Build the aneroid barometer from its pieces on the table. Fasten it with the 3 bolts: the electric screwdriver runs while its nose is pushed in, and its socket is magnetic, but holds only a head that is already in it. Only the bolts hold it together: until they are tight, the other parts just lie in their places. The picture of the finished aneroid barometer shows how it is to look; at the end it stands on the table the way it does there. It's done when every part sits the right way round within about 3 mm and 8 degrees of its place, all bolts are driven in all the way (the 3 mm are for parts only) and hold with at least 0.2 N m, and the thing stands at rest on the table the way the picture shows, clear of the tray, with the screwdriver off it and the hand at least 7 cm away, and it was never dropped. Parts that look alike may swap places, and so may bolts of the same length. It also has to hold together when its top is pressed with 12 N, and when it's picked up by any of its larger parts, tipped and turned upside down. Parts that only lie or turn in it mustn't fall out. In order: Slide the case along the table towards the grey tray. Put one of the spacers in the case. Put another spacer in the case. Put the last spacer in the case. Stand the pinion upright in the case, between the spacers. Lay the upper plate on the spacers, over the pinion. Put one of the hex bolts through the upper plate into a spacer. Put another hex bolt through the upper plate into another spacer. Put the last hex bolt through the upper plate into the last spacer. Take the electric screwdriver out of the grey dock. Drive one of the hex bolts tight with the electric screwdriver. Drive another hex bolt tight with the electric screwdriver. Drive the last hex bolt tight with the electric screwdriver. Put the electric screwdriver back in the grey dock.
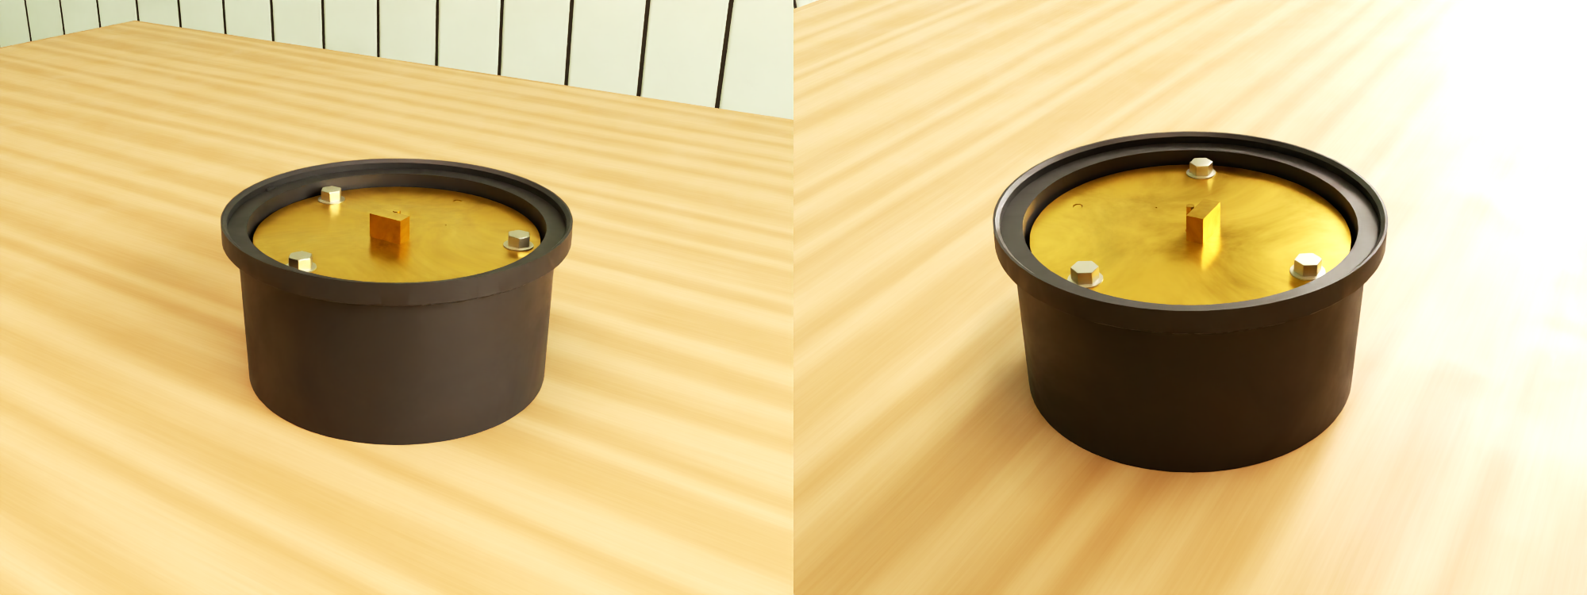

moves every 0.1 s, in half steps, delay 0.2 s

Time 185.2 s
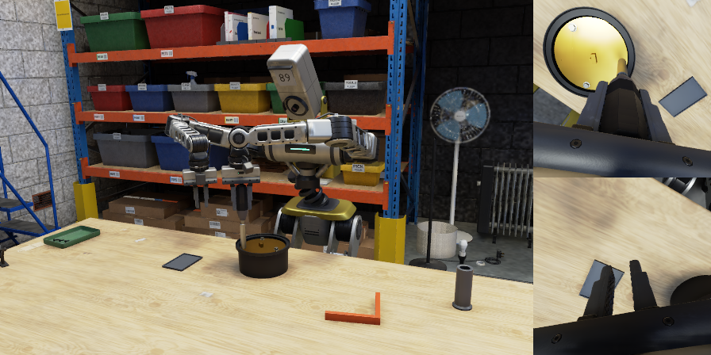C513 R443617631500600500597500522019e414555697 L480605584500600500400500491034e552548590

L515482496
L532476489
L557470482e556474484
L575466477
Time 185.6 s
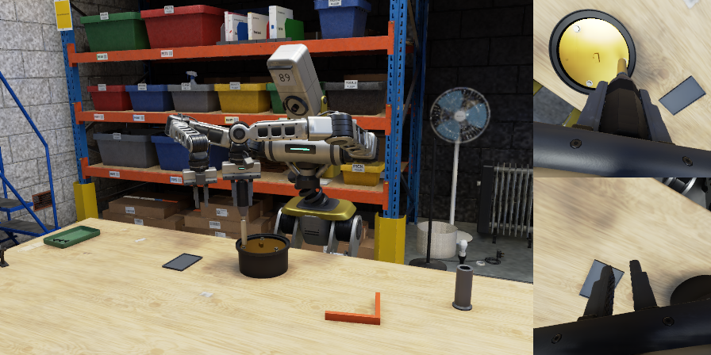C513 R443617631500600500597500522019e414555697 L483601583501600499400501491034e556546589

L575476477
L564494482
L542510488
L521520494
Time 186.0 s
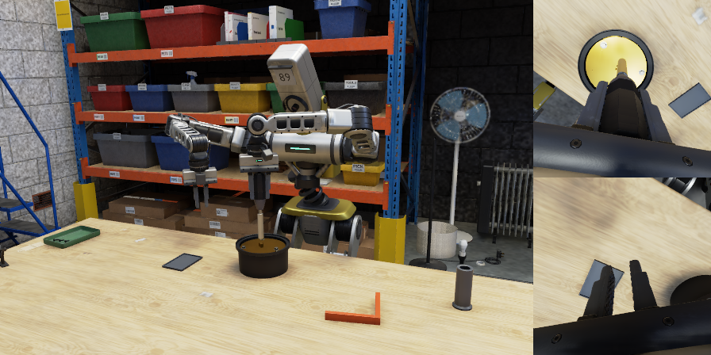C513 R443617631500600500597500522019e414555697 L498596579500600499400500491034e571542586

L506520500
L501512502
hold
hold
